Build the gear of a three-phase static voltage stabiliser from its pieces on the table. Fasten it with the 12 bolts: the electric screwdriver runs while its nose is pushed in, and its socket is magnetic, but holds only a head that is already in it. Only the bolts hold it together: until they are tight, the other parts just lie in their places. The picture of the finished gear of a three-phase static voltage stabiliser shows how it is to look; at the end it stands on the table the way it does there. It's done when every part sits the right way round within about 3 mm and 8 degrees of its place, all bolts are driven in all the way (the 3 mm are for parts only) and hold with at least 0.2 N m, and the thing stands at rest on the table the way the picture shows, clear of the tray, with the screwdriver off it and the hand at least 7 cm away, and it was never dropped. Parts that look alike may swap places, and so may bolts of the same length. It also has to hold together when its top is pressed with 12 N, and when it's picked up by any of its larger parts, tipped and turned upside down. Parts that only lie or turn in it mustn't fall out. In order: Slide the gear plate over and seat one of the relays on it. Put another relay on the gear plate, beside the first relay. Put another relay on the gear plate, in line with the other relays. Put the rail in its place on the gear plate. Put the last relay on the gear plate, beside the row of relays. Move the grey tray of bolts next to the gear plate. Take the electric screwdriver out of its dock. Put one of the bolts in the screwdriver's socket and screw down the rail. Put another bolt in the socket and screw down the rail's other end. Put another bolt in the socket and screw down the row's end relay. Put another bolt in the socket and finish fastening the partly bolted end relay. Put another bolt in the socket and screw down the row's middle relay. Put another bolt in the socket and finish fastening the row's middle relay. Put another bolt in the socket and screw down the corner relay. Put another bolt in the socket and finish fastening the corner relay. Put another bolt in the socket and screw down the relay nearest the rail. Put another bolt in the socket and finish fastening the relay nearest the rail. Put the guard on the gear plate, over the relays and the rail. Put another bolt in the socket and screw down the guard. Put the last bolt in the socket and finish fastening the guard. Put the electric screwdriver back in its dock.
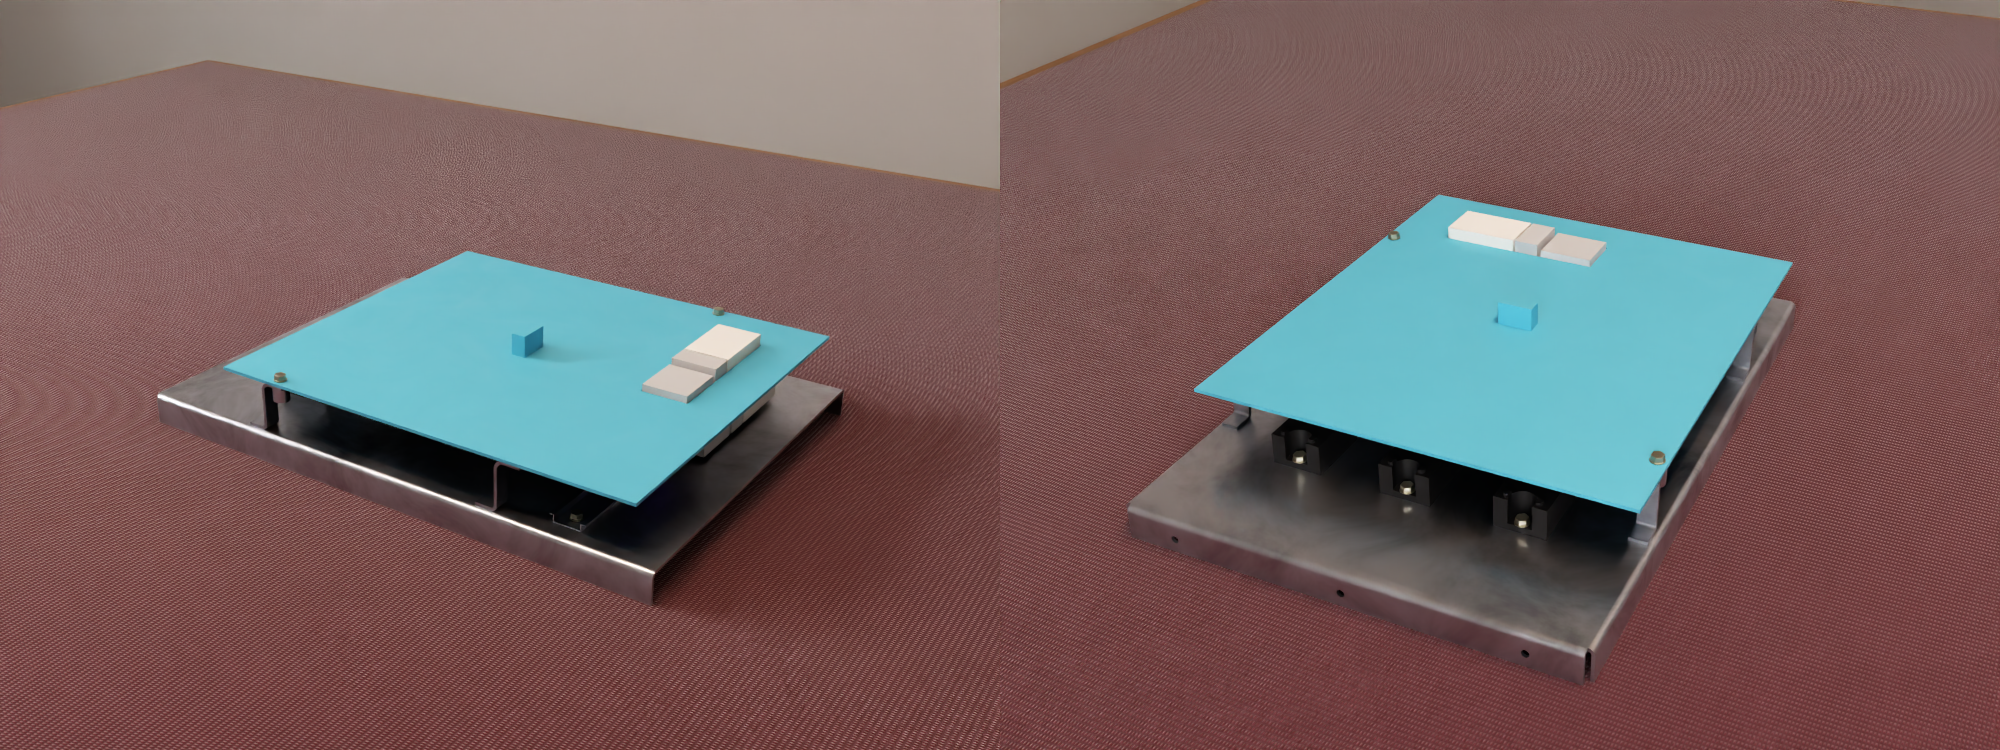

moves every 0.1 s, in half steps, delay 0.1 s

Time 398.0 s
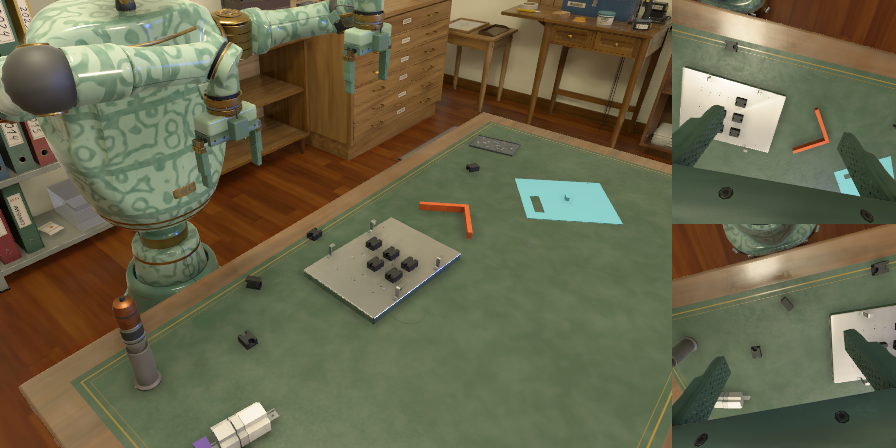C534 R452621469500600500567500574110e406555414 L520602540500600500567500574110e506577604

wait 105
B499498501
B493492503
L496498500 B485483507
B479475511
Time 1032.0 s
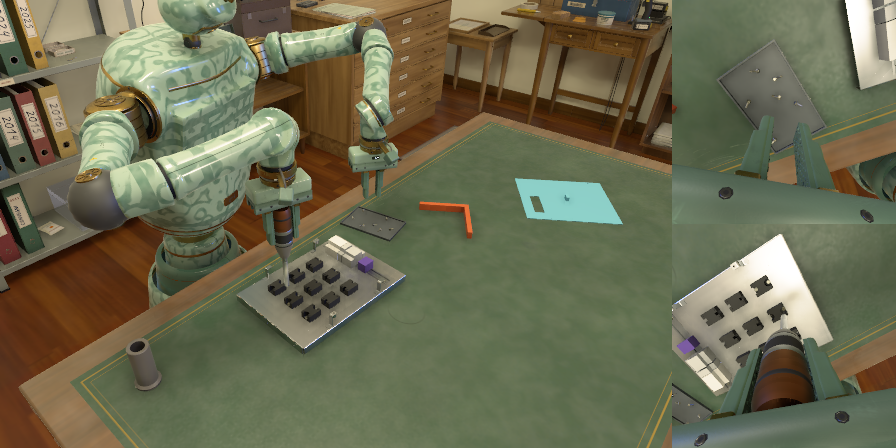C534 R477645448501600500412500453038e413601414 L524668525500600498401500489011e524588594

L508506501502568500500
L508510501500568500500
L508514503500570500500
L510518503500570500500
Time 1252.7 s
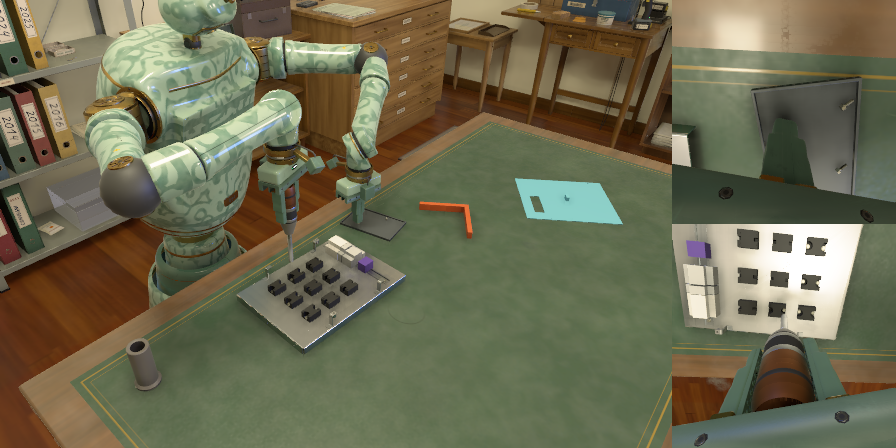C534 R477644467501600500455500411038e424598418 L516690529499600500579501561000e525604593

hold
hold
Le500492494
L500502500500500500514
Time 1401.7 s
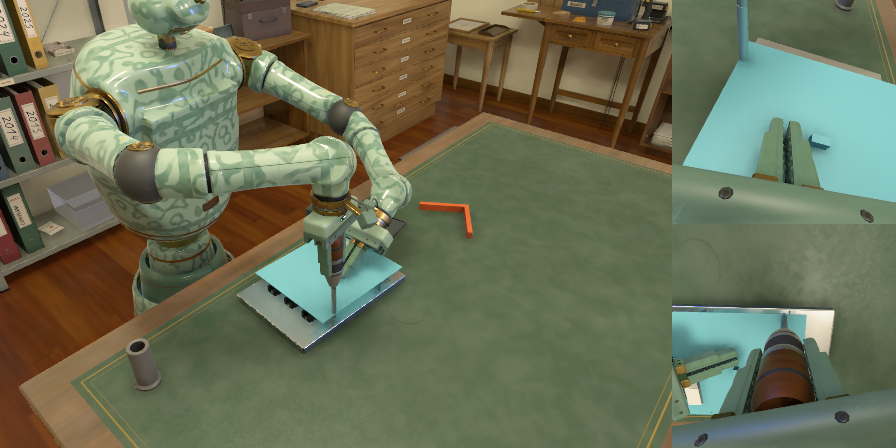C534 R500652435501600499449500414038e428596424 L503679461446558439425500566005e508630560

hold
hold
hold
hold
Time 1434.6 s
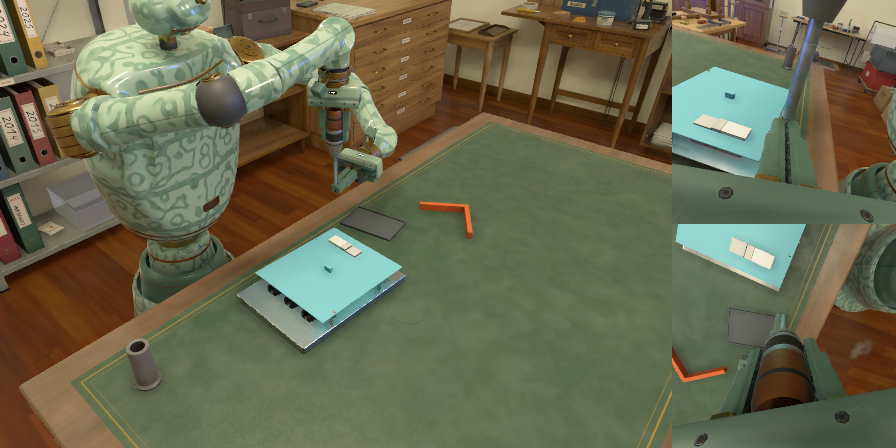C534 R501626517501600499401501516038e451583466 L501658517443519420418500558002e505626624

hold
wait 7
L498496502
R498498500498478502500 L498494502
R498500500498444500500
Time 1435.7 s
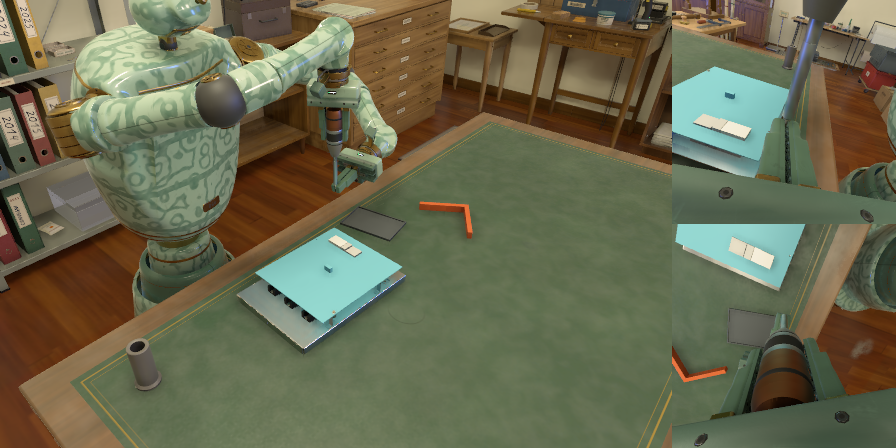C534 R501625517500600500400500509038e451582466 L501658517444519420418500557002e505626624

R498500500498428500500
R498500498498424500500
R496500498498422500500
R496500500498420500500
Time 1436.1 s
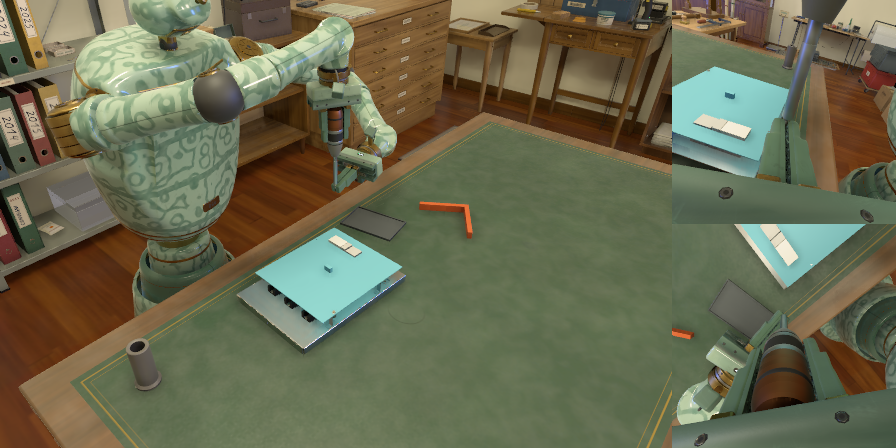C534 R501626517501600500412501453038e450580466 L501658517444519420418500557002e505625624

R498500500498420500500
R498500500498424500500e500498502
R498498500498448500500
R496500500498478500500
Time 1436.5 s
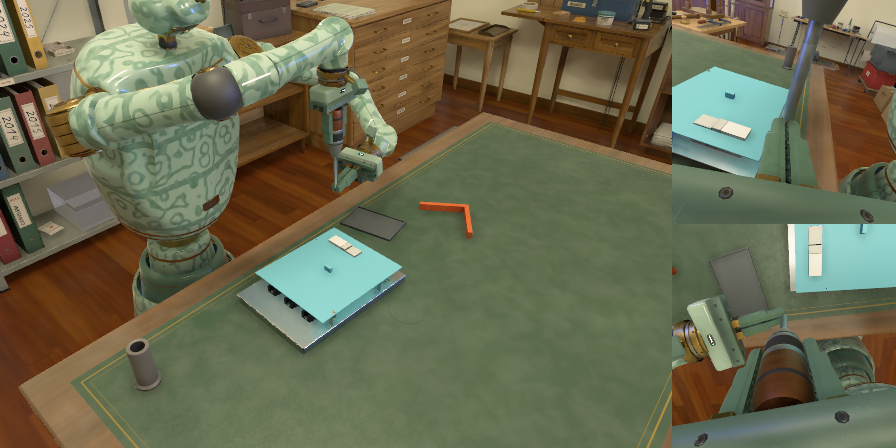C534 R501625517502600500448501415038e450579466 L502658517444519420418500558001e505625624

hold
hold
hold
R498498500
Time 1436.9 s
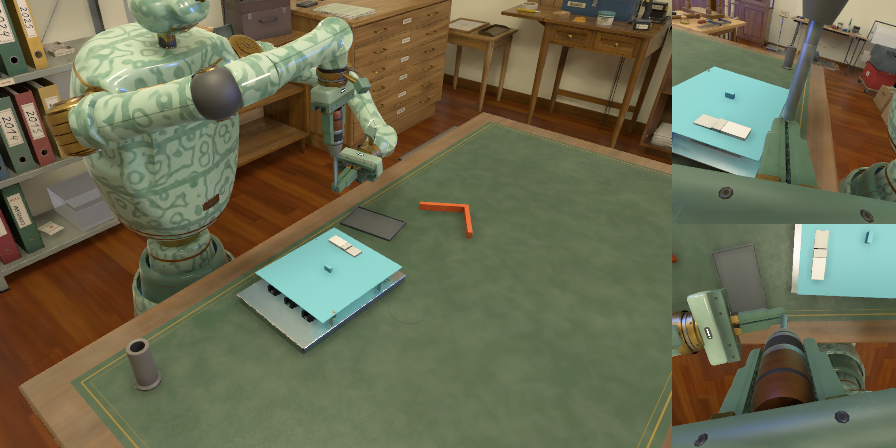C534 R501626517502600500450501414038e450579466 L501658517444519420418500558001e505625624

hold
hold
hold
L498498502
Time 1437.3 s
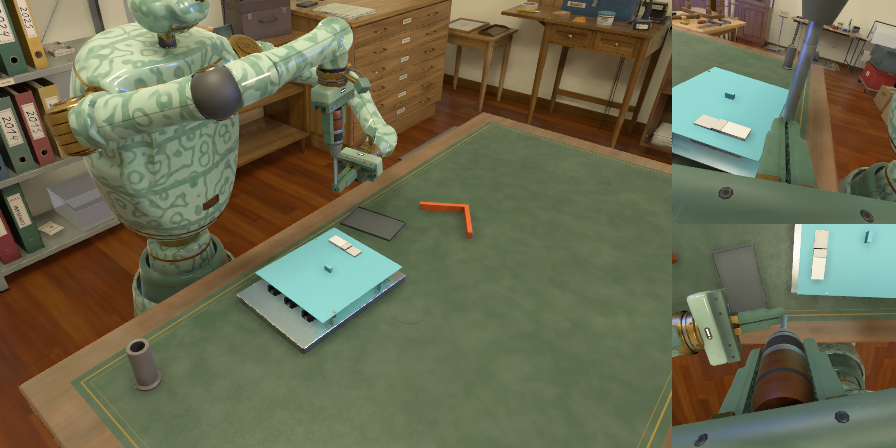C534 R501626517502600500450501414038e450579466 L501658517444519420418500558001e505625624

hold
R498496500
R498494498
L500498502500502500500
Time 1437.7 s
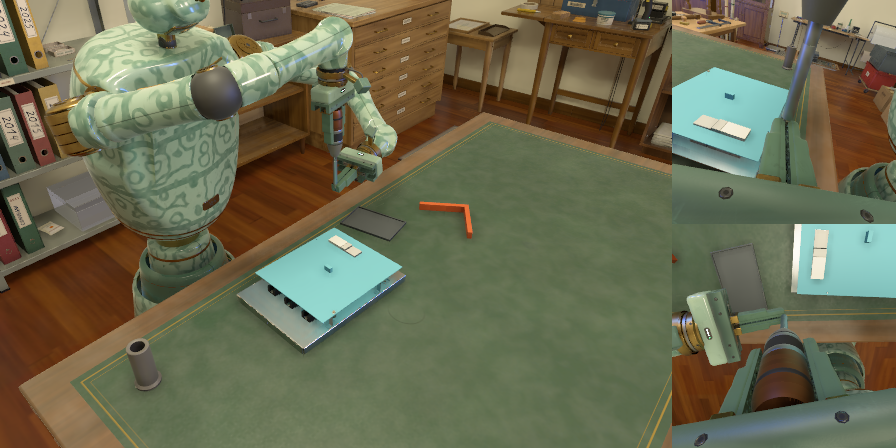C534 R501625517501600500450500414038e450579466 L501658517443519420418500558001e505625624

hold
R500496502
hold
hold
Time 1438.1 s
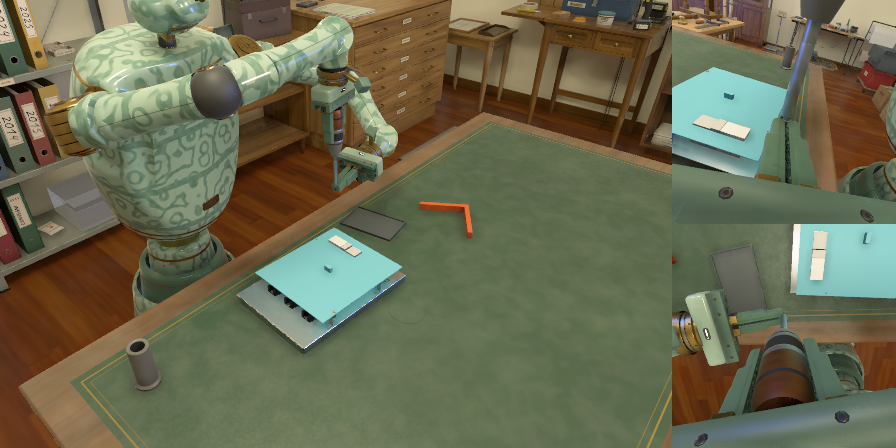C534 R501625517501600499450500414038e450579466 L502658517443519420419500558002e505625624

hold
R498496500
R496494500
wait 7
R500494502
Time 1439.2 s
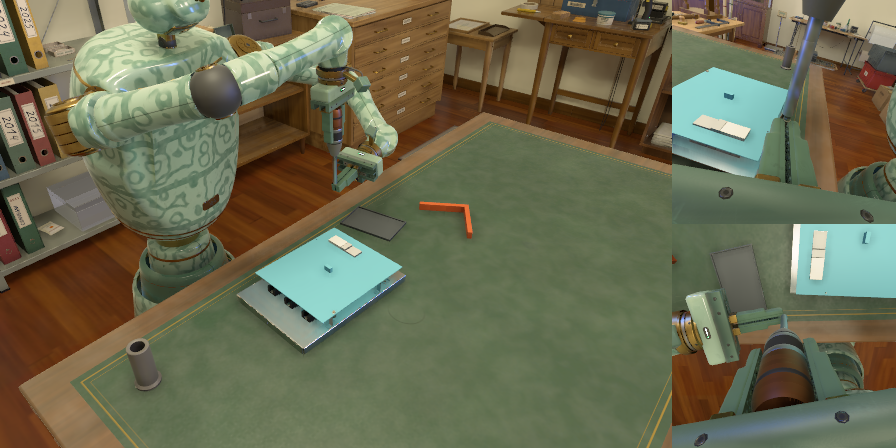C534 R501625517501600499450500414038e450578466 L501658517443519420419500558002e505625624

hold
R498496500
hold
hold
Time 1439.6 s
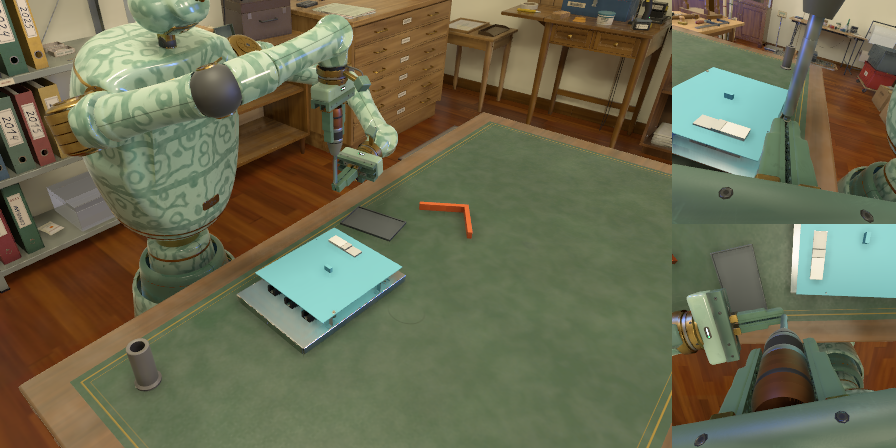C534 R501625517501600499450500414038e450578466 L502658517443519420419500558002e505625624

hold
hold
hold
R498494502
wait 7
R496496500
hold
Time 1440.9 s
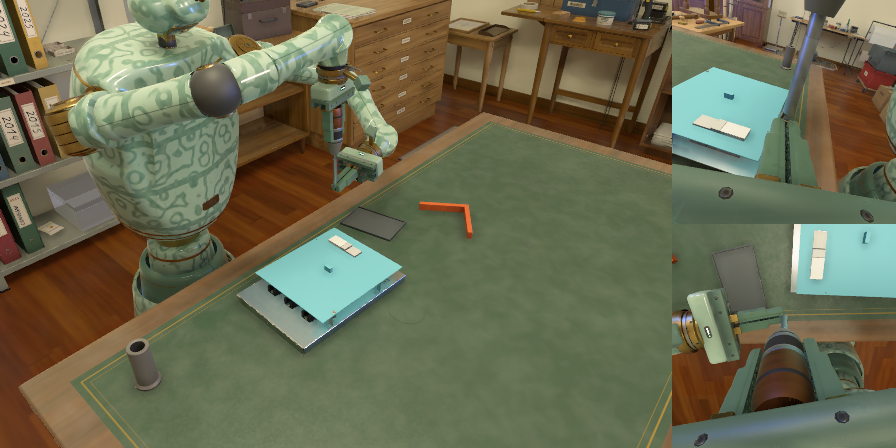C534 R501624517501600499450500414038e450578466 L502658517443519420419500558002e505625624

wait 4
R498498500
R500502500
R500506500500510500500
R498502500500540500500
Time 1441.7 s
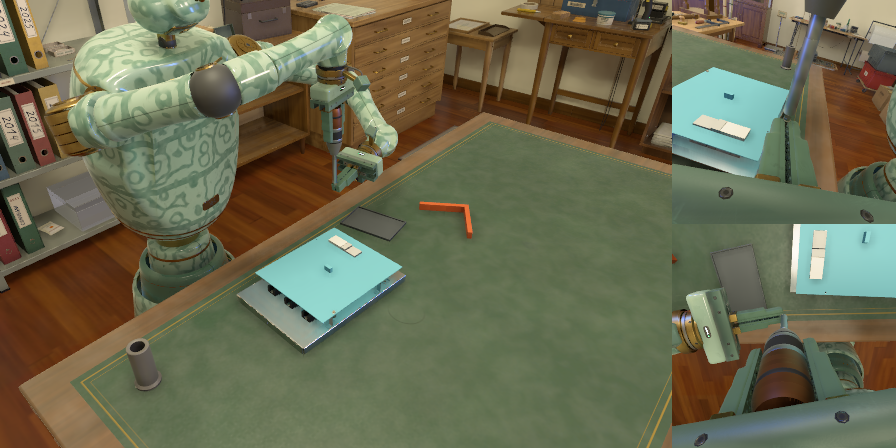C534 R501625517501600499449500414038e450579466 L501658517443519420419500558002e505625624

R498498500500566500500
R498498500500578500500
R500498500500580500500
R500498500500578500500
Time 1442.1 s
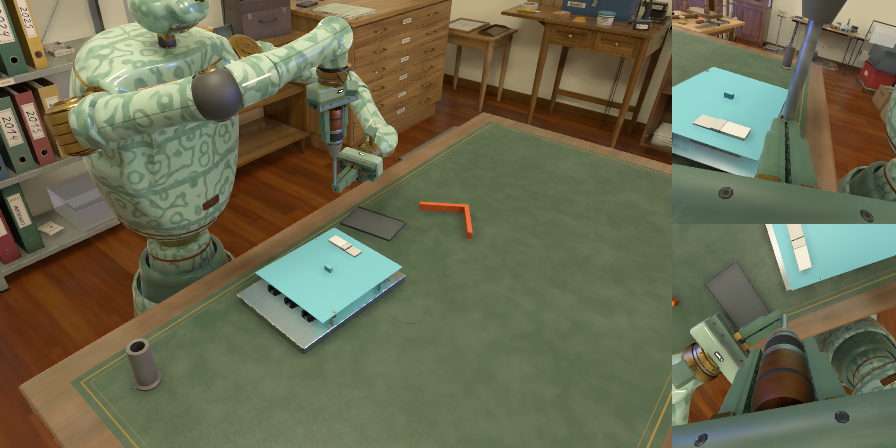C534 R501625517501600499414500450038e451580466 L501658517443519420419500558002e505625624

R498498500500576500500
R498498500500578500500
R498498500500568500500
R498498502500536500500
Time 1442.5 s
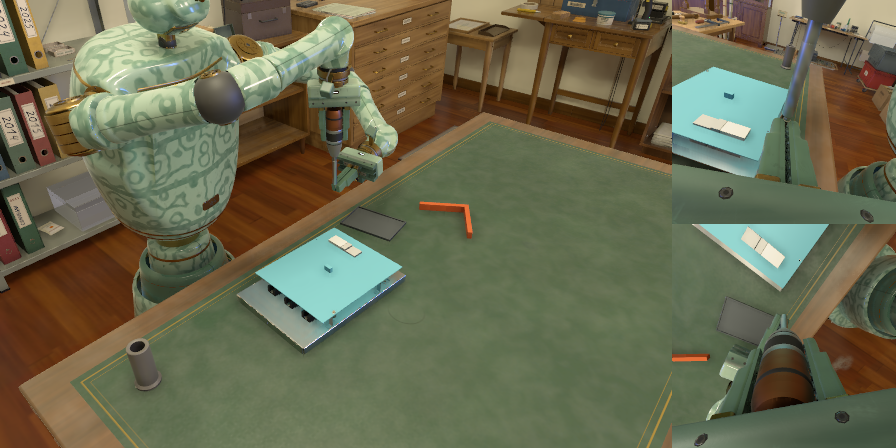C534 R501625517500600499400500507038e451582467 L501658517443519420419500558002e505625624

hold
hold
hold
R498498500500500500500
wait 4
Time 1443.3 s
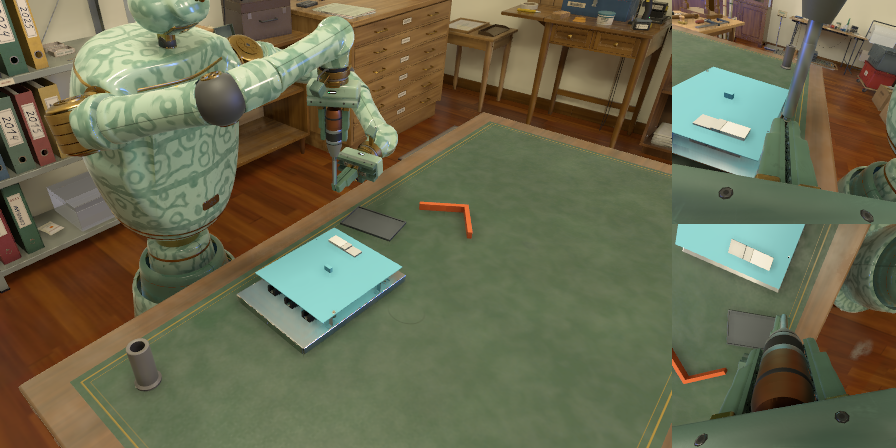C534 R501625517500600499401500516038e451582467 L501658517443519420419500558002e505625624

hold
R498496500
R498494500
hold
hold
L498500500
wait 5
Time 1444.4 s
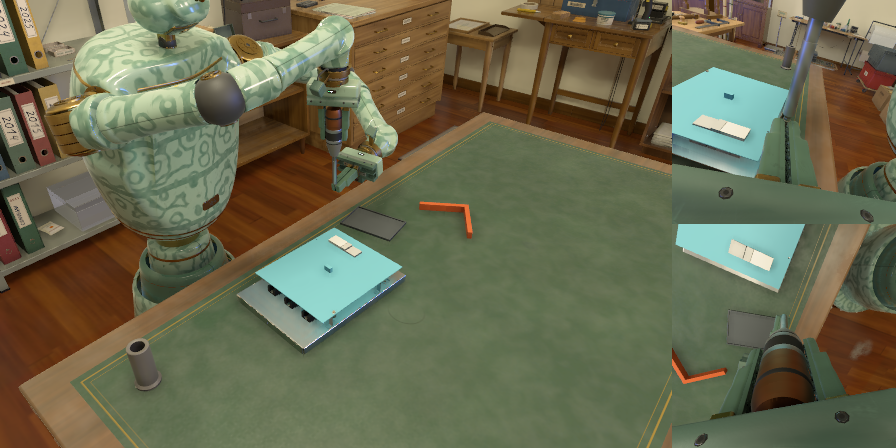C534 R501625517500600499401500516038e451582467 L501658517443519420419500558002e505625624

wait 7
R500494500
hold
hold
hold
hold
hold
R498498500 L498500502
R498502500 L500506502
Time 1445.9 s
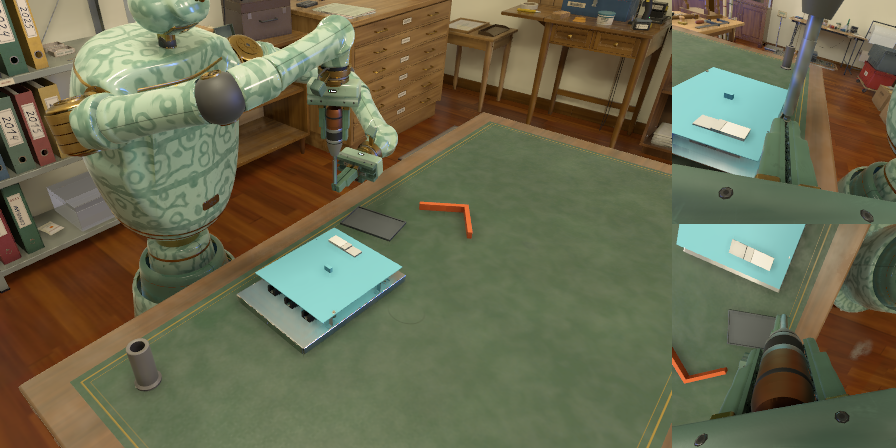C534 R501625517500600499401500516038e451582467 L501658517443519420419500558002e505625624

R498502500 L500514500
R498500500 L500522498
R498498500500488500500 L498524500
R498496500500448500500 L498522500
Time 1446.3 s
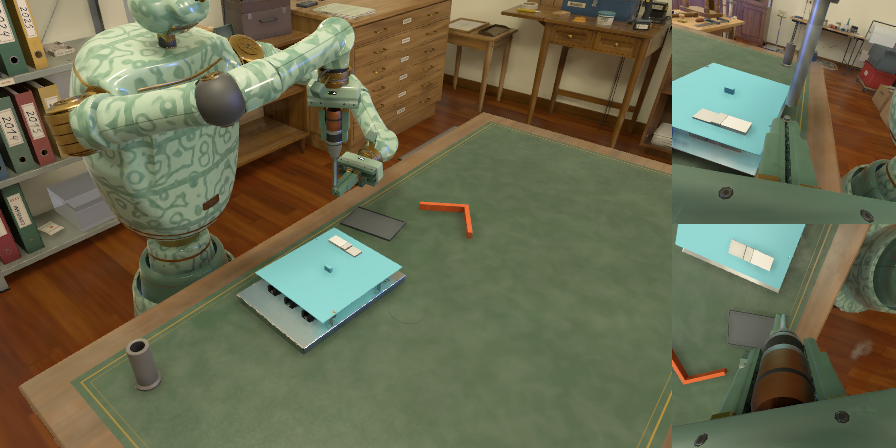C534 R501626517500600499401500513038e451582467 L502663517443519420419500558002e504627623

R498496502500412498500e498494498 L498520500
R498498502500398498500 L498516500
R498498500500394500500 L500510500
R498496498500396500500 L500504500
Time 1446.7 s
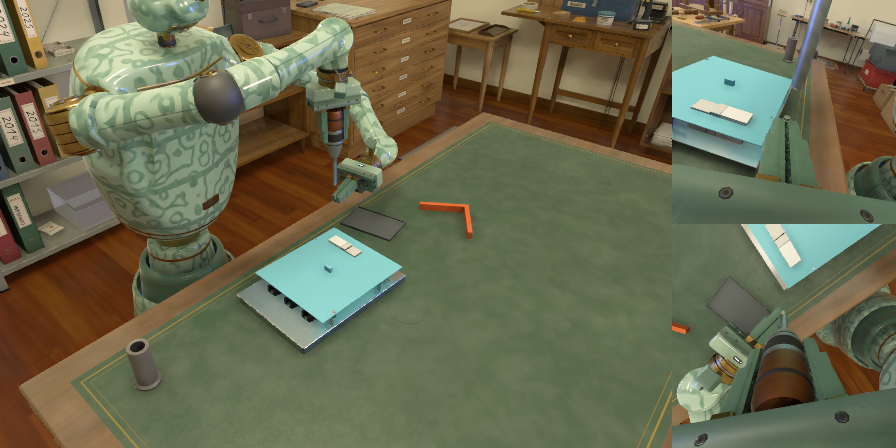C534 R501626517501600499419500442038e450580466 L502666517443519420419500558002e504629622

R498496500500412500500
R498496500500450500500
hold
hold
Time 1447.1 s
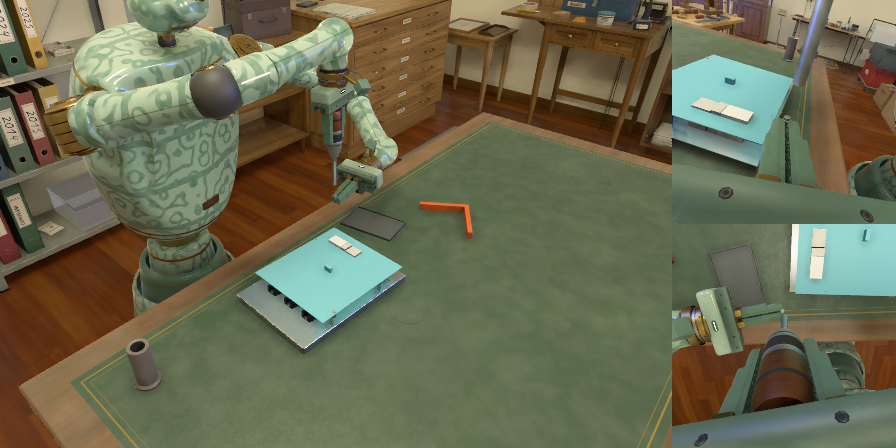C534 R501626517501600500449500414038e450578466 L502666517443519420419500558002e504629622

hold
hold
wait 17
L496494500496500502500
L494484498487500509500
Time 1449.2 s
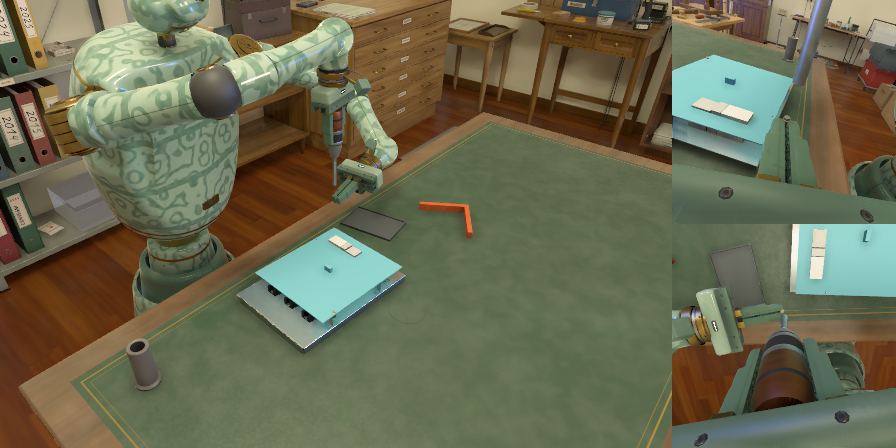C534 R501626517501600500449500414038e450578466 L502666517443518420419500558002e504629622

L492474495481500515500
L494470498477500516500
L496474500477500516500
L496480498483500513500
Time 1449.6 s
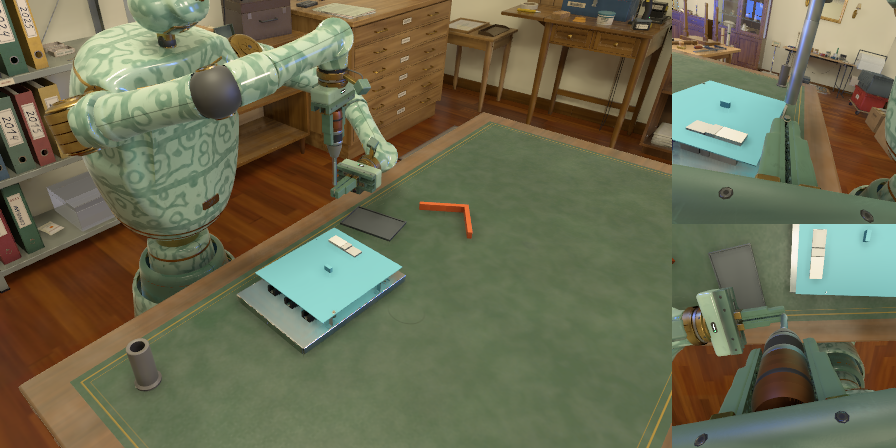C534 R501626517501600500449500414038e450578466 L501660517442498419419500558002e502634621

L498484498491498507500
L498488498496498502500
L498492498
hold
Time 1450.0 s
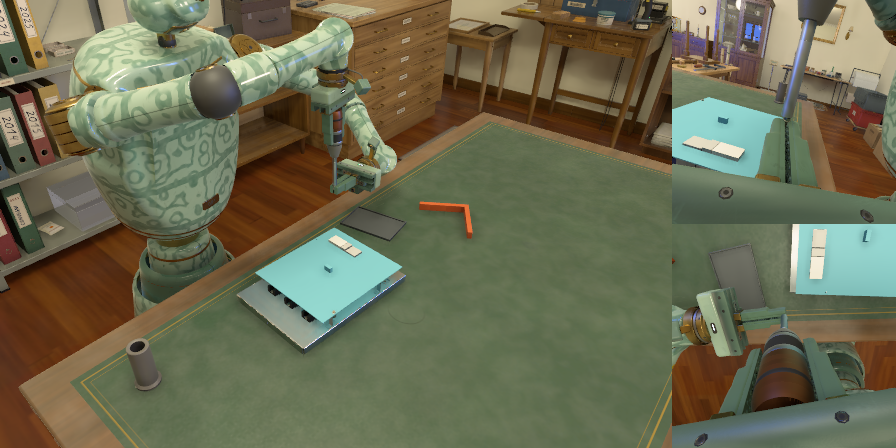C534 R501626517501600500449500414038e450578466 L500658516443493418418500558002e502635621

R500498500 L496498498
R500498500500498498500 L496498498502502498500
L496498498506502495500
L498498500515500489500
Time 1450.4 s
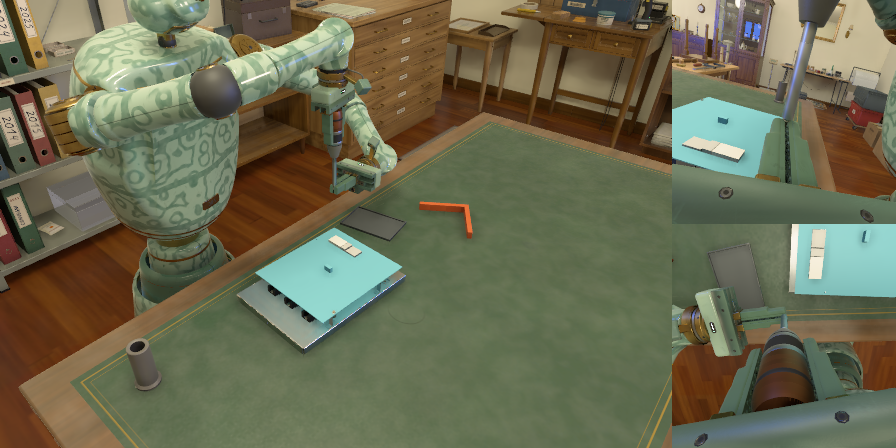C534 R501626517500600499450499414038e450578466 L500658516442496419419500558002e502634621

L498498502523500484500
L500496504526500482500
R500496502500512498500 L502496504521500484500
R500496502500544498500 L502498502511500491500
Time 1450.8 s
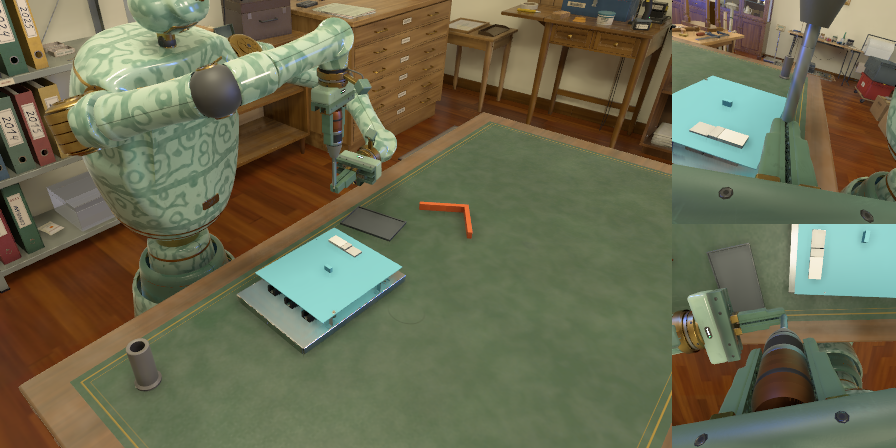C534 R501626517500600499446499416038e450578467 L501658516443518420418500558002e504626624

R500498500500568498500
R500498500502578498500
R498496500500580498500
R498496500500578500500
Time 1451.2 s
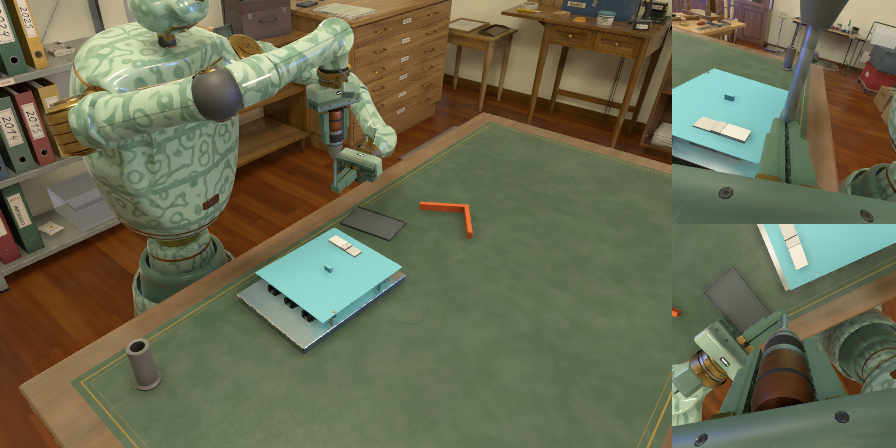C534 R501626517501600499409500458038e450580466 L501658516443519420418500558001e504626624

R500498500500578500500
R498498502500576500500
R498498502500564500500 L498498502
R498496502500534500500
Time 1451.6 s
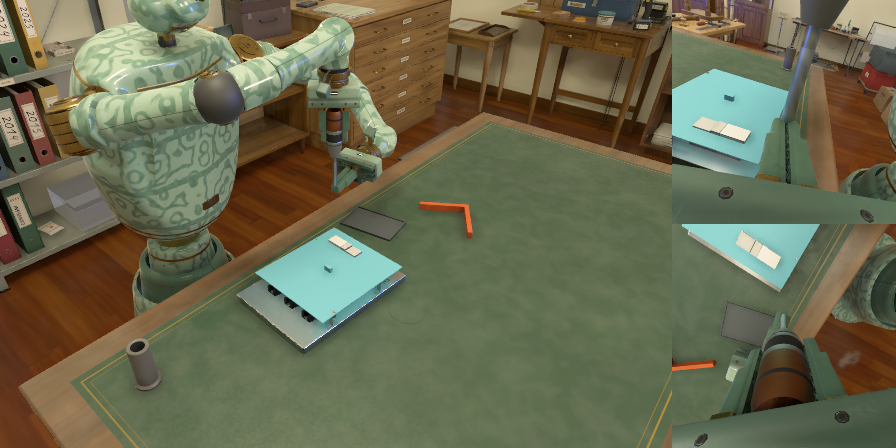C534 R501626517500600499401500512038e451582466 L501658517443519420418500558002e504626624

hold
R498498500
hold
hold
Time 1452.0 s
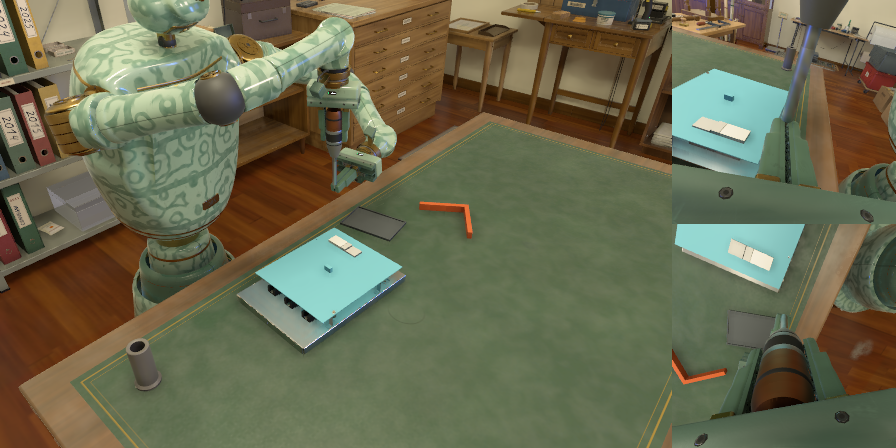C534 R501626517500600499401500516038e451582466 L501658517443519420418500558002e504626624

hold
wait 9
L498500500500500500514
L498500500500500500509
hold
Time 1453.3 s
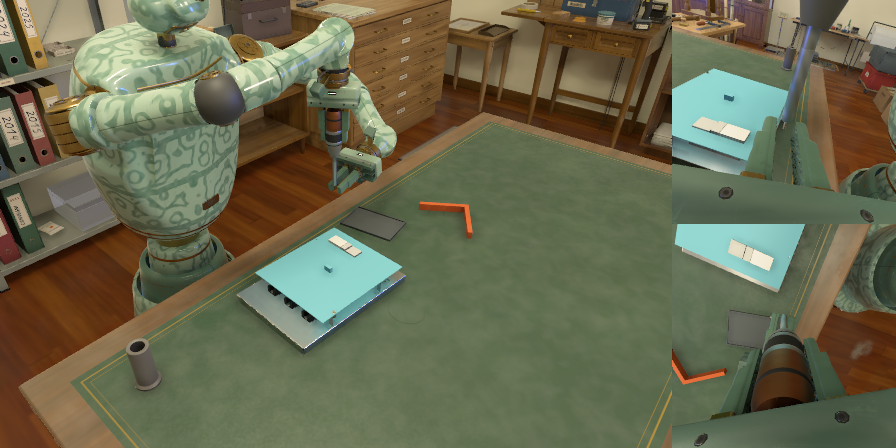C534 R501626517500600499401500516038e451582466 L501658517443519420418500558011e504626624

hold
L502500504
L507502511
R498492502 L513506519502502500500
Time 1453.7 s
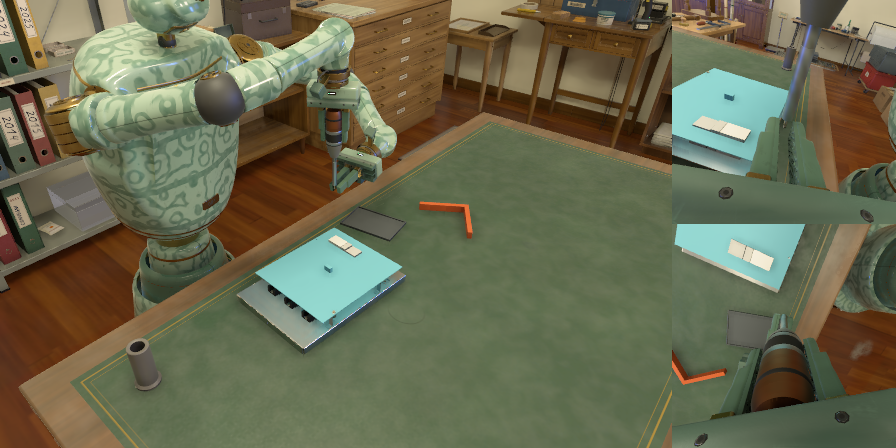C534 R501626517500600499401500516038e451582466 L502658518443519420418500558011e504626624

R498486502 L520510524504502498500
R496482498500498500500 L522512506507506491503
R491484489500490500500 L515514467516512481500e530486456
R484500473500478500500 L508514430522516474493
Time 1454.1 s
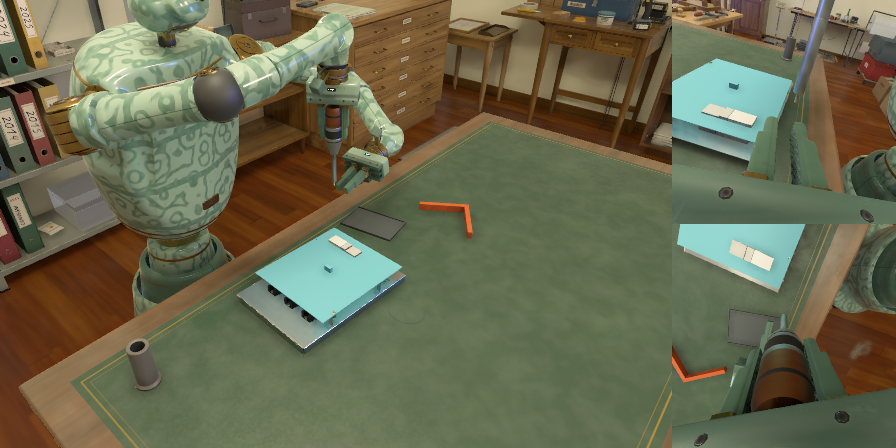C534 R500623516500600499401500513038e450580466 L506661517441528424422502562014e507624620

R474530454500462500500 L507514412524518470500
R467554441500452500500e484538424 L505516408526520470500
R463562437500448500500 L505516410526522472500
R467558441500452500500 L505516412524524474500
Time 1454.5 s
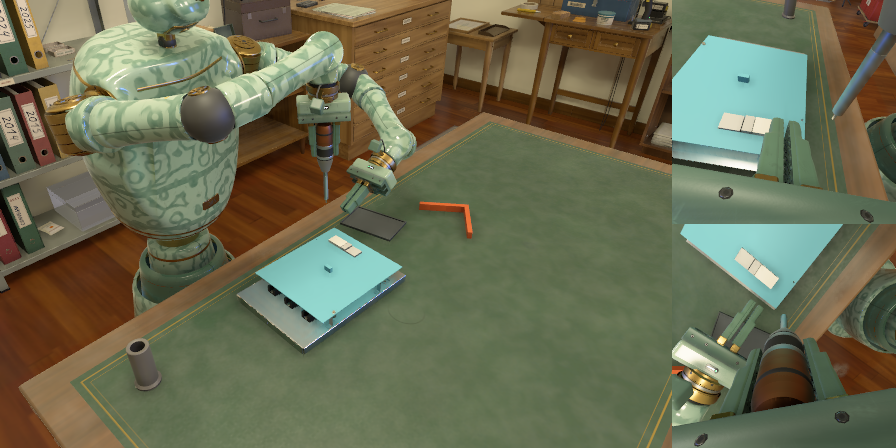C534 R494634504501600499402501479038e446587450 L507665497439554442434505575004e515619595

R472554454500462502500 L503516416524526476500
R482544470500476502500 L500518422524524478500
R491530487500490500500 L495524431520520482500
R498514500 L492532451513514487500
